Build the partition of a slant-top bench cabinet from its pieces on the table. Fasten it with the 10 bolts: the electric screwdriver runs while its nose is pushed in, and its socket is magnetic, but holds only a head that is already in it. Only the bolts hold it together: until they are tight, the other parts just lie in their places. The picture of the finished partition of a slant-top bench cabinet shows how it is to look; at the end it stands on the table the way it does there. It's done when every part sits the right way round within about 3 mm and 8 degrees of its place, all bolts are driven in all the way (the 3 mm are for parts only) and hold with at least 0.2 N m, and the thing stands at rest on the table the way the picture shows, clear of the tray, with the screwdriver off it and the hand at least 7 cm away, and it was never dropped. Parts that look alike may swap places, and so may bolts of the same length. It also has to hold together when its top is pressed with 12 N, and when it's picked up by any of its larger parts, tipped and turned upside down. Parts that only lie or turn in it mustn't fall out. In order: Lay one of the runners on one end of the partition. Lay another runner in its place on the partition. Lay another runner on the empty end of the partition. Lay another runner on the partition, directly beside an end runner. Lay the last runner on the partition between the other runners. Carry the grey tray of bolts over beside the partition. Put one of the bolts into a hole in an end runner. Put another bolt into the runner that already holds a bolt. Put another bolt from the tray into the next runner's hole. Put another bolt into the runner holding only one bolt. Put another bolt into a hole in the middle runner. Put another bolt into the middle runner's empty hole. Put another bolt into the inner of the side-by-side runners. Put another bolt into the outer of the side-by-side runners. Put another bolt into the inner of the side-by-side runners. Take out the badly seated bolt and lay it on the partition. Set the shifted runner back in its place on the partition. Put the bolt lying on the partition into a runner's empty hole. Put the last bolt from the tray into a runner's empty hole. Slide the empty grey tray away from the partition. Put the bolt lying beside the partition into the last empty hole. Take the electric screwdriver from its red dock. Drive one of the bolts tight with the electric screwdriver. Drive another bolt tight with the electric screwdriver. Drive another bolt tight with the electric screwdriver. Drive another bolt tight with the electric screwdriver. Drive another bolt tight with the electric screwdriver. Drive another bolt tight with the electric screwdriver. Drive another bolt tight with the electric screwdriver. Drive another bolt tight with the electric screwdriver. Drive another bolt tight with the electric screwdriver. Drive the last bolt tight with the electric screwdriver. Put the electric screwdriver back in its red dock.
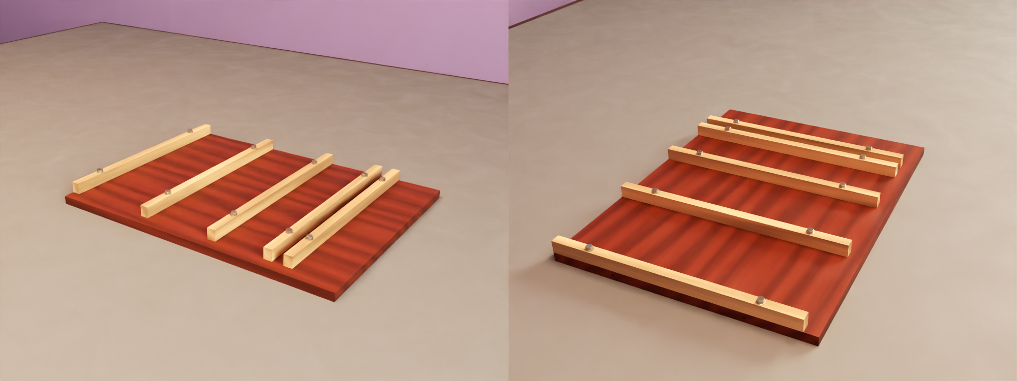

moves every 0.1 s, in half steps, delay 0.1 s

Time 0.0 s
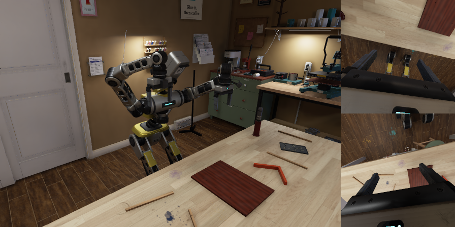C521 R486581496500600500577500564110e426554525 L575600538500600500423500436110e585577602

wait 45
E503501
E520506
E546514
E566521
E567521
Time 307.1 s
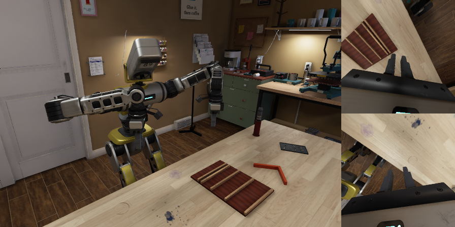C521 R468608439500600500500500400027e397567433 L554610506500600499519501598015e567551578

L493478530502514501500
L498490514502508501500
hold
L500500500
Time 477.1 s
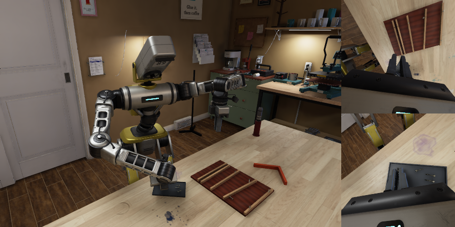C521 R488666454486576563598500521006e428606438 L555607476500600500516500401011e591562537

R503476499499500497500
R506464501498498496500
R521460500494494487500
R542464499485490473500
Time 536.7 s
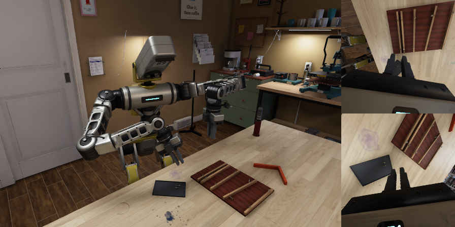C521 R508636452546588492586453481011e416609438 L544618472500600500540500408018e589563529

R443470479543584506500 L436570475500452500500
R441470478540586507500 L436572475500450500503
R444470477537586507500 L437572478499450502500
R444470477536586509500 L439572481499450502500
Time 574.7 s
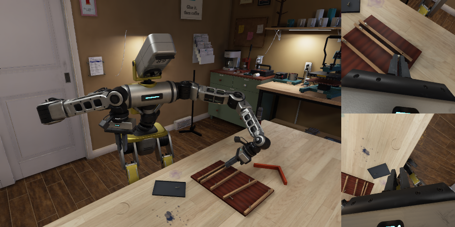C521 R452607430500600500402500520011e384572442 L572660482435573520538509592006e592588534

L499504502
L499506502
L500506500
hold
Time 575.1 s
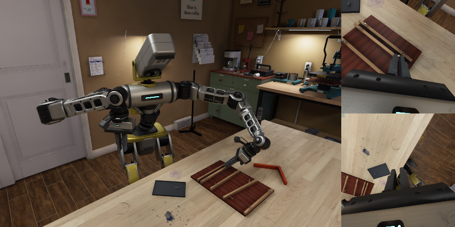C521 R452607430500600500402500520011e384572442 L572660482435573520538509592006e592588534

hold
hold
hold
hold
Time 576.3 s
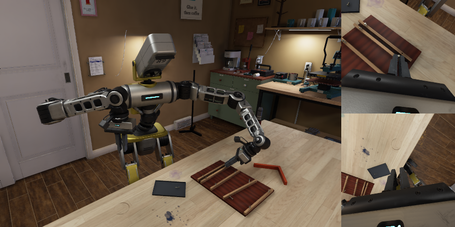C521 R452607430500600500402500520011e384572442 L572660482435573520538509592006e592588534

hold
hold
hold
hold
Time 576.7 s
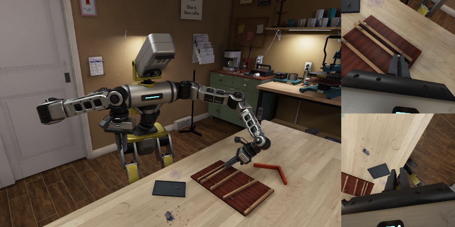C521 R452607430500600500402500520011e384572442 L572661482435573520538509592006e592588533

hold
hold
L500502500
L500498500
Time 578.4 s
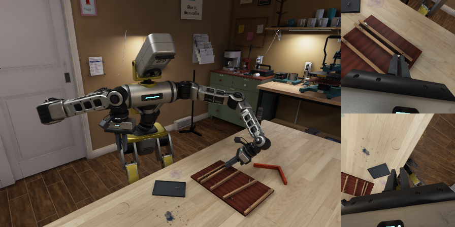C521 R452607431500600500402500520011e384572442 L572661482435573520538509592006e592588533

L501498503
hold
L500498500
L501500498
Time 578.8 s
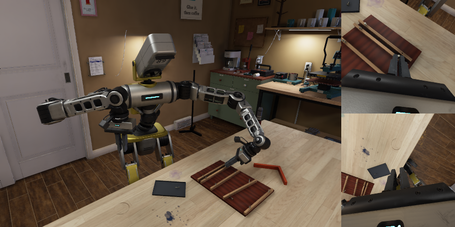C521 R452607430500600500402500520011e384572442 L572660482435573520538509592006e592588534

L501504498
L500506500
L500506500
hold
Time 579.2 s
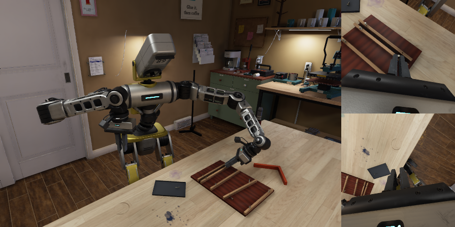C521 R452607430500600500402500520011e384572442 L572661482435573520538509592006e592588533

hold
hold
hold
hold
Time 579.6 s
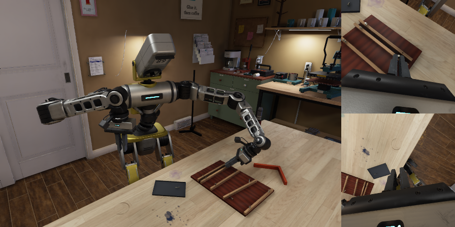C521 R452607430500600500402500520011e384572442 L572661482435573520538509592006e592588533

hold
hold
hold
L499500502
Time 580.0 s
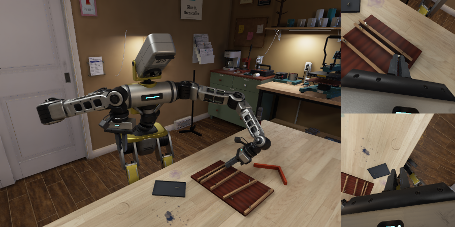C521 R452607430500600500402500520011e384572442 L572661482435573520538509592006e592588533

L499496502501504498500
L500488500498516499500
L498484499496528502500e493488475
L498486499496538502500
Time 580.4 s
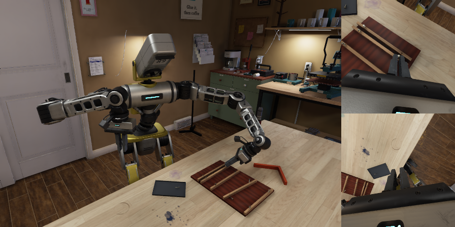C521 R452607430500600500402500520011e384572442 L572659482437574525546510588006e592588533

L498492499496542502500
L498496499496536502500
L500498500498524503500
L500500500499512502500
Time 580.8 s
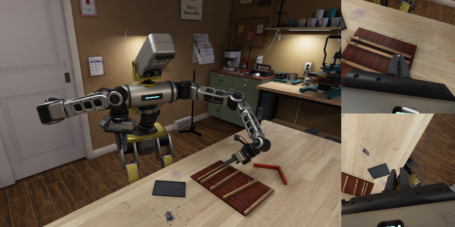C521 R452607430500600500402500520011e384572442 L571657482444573539568513572006e589587525

hold
hold
hold
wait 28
L500502500499500502500
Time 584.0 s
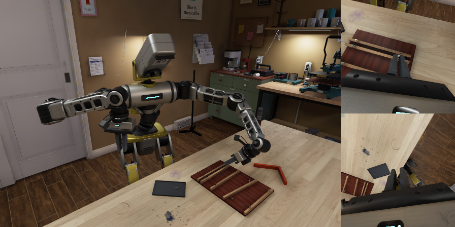C521 R452607430500600500402500520011e384572442 L571657482445573540570514570006e589587524

L501504498495500504500
L503508499493500508500
L502510501492500509500
L500512500492500507500
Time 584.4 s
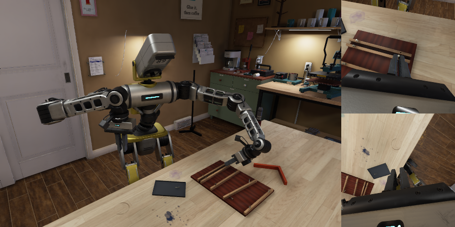C521 R452607430500600500402500520011e384572442 L572659482442572538569519570006e589588524

L500512500495500504500
L500510500
L500508500
L500506500498500499500
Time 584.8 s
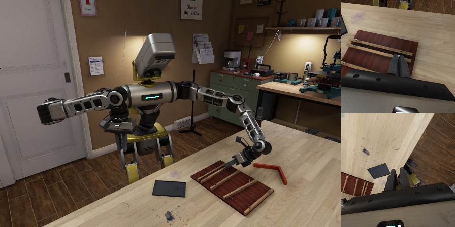C521 R452607430500600500402500520011e384572442 L572661482440571536569523569006e589590525

hold
L500500500500500500500
hold
hold
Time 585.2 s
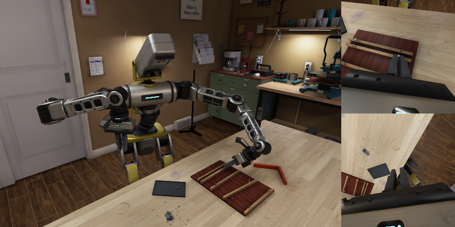C521 R452607430500600500402500520011e384572442 L572661482440572536569523569006e589590525

hold
hold
L500500500500500500514
L500500500500500500505
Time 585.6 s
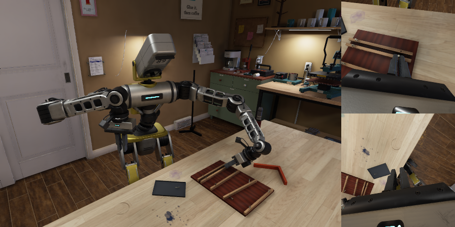C521 R452607430500600500402500520011e384572442 L572661482440572536569523569019e589590525

hold
hold
hold
hold
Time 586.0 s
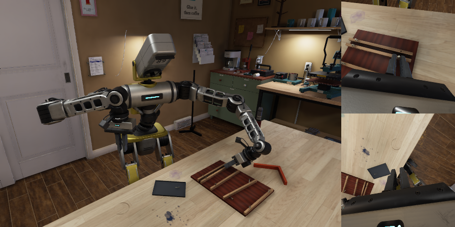C521 R452607430500600500402500520011e384572442 L572661482440572536569523569011e589590525

hold
hold
hold
hold
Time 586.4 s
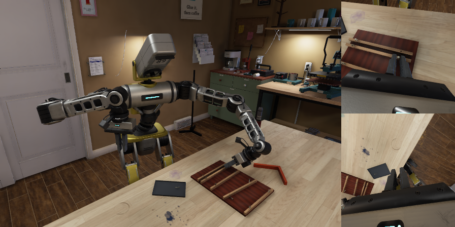C521 R452607430500600500402500520011e384572442 L572661482440572536569523569011e589590525

hold
hold
hold
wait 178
L500494500
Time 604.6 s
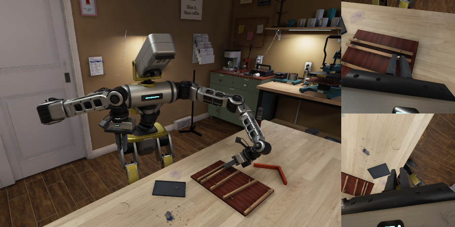C521 R452607430500600500402500520011e384572442 L572661482440572536569523569011e589590525

L499484502
L502470501500498500500
L503460499502494497500
L505456496502484488500
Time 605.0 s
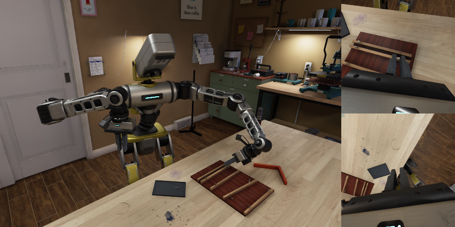C521 R452607430500600500402500520011e384572442 L572657482440572535568523570011e589588526

L507454492505470480500
L511458488507450472500
L517464482508434466504
L518470480509426464500
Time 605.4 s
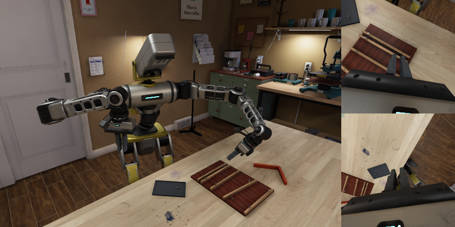C521 R452607430500600500402500520011e384572442 L574647479447583518542507591014e593579537

L519478479507422467500e507468552
L519486479503418471497
L517490482500420477500
L510494490501446487500e503504534
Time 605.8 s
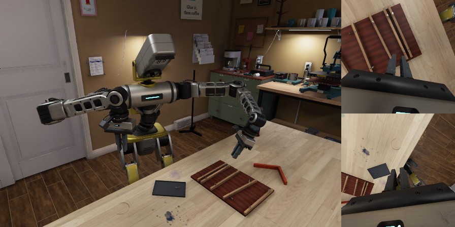C521 R452607430500600500402500520011e384572442 L579643475463593493484501599012e595574549

Le501520514
Le500528507
Re500498500 L500500500500500500500e500532507
L500498500e500528504
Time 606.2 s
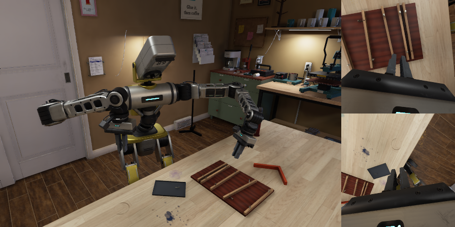C521 R452608430500600500402500520011e384574442 L579643474466593490475501597012e595578551

Le498526503
Le498530503
Le498528503
Le496530502
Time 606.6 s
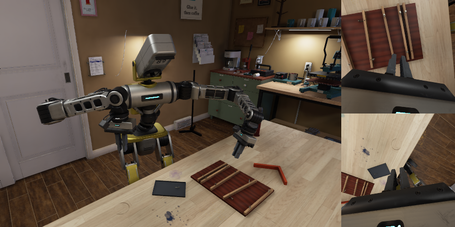C521 R452607430500600500402500520011e384572442 L579643474466593490475501597012e595584552

Le495530501
Le496528500
Le496532500
Le494534499
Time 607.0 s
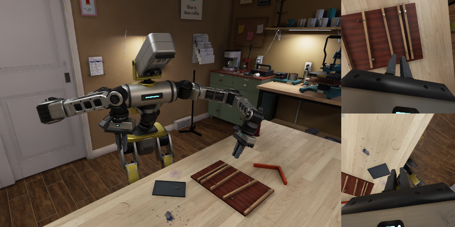C521 R452608431500600500402500520011e384572442 L579643474466593490475501597012e594591552

Le492534498
Le490536497
Le489540496
Le486542492
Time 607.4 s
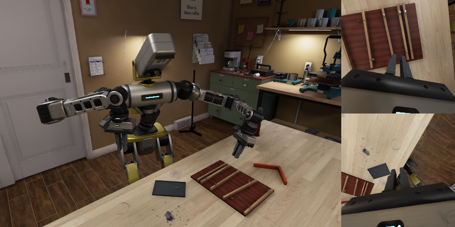C521 R452607430500600500402500520011e384572442 L579643474466593490475501597012e592598551

Le484542491
Le484544488
Le480546486
Le476548482
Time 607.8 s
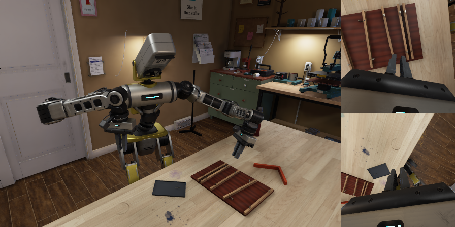C521 R452608430500600500402500520011e384572442 L579643474465593490475501597012e588610549

L501500498498496499500e475542483
L507502492497468494500
L515502486494434490500
L520502481489416491500
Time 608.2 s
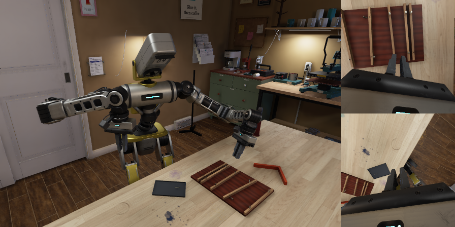C521 R452607430500600500402500520011e384572442 L580643473471594483459504591012e584616548

L521504480484414496500
L518508480481416501500
L518512480476416505500e474536538
L519518479472418509500
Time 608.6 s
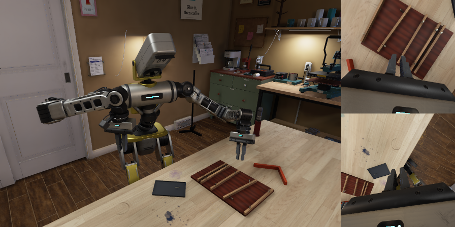C521 R452607430500600500402500520011e384572442 L585644468495590456409514540012e581621560

L519524479469420514500e434574518
L517526482469430514500e405596496
L513528485470440515500e377606473
L511524488475454511500e382584465
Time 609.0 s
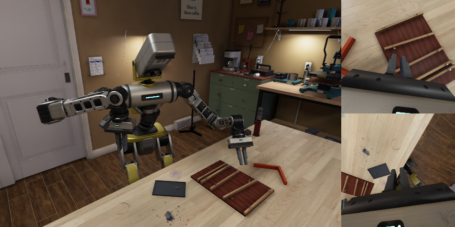C521 R452607430500600500402500520011e384572442 L589650464514577438401506485012e562640560

L507520492483468509500e409552469
L505512496491482504500
hold
hold
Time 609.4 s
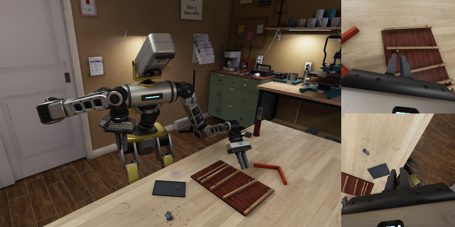C521 R452607430500600500402500520011e384572442 L591653464521573435405500469012e550647556

hold
hold
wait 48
L501504498e489504491
L502508497e483508486
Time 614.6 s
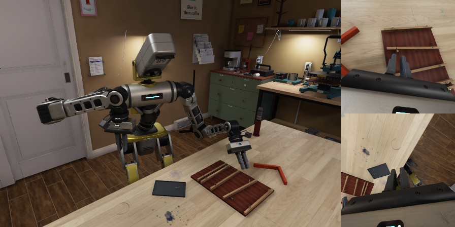C521 R452607430500600500402500520011e384572442 L591653463521573435405500470012e550647556

L505514491e480508479
L506522485
L508528482
L506532481
